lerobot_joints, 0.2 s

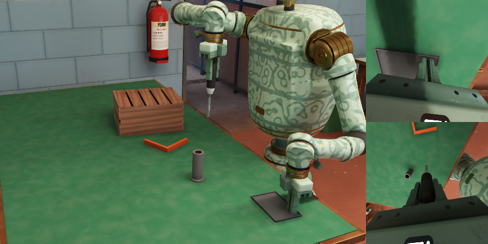R joints 108 12 -84 104 142 -118 13, 379 9 344, 0 -1 -100, -87 -50 1, 31. L joints -8 23 18 114 75 -131 -147, 298 414 15, 0 0 -100, 15 99 0, 6. Torso joints 339. Base. Camera 1082 1271 741, -39 -84 -37, -91 42 2
{"right_j1.pos": 107.8, "right_j2.pos": 11.6, "right_j3.pos": -84.1, "right_j4.pos": 104.0, "right_j5.pos": 142.0, "right_j6.pos": -117.6, "right_j7.pos": 13.2, "right_grip.pos": 28, "left_j1.pos": -8.3, "left_j2.pos": 22.8, "left_j3.pos": 18.1, "left_j4.pos": 114.4, "left_j5.pos": 74.8, "left_j6.pos": -131.4, "left_j7.pos": -146.6, "left_grip.pos": 6, "t1.pos": 338.9, "forward.pos": 0.0, "left.pos": 0.0, "turn_left.pos": 0.0}

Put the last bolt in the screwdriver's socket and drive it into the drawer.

{"right_j1.pos": 108.4, "right_j2.pos": 2.5, "right_j3.pos": -84.6, "right_j4.pos": 96.6, "right_j5.pos": 140.8, "right_j6.pos": -116.1, "right_j7.pos": 13.8, "right_grip.pos": 0, "left_j1.pos": -8.3, "left_j2.pos": 22.8, "left_j3.pos": 18.2, "left_j4.pos": 114.2, "left_j5.pos": 74.7, "left_j6.pos": -131.2, "left_j7.pos": -146.8, "left_grip.pos": 12, "t1.pos": 338.4, "forward.pos": 0.0, "left.pos": 0.0, "turn_left.pos": 0.0}
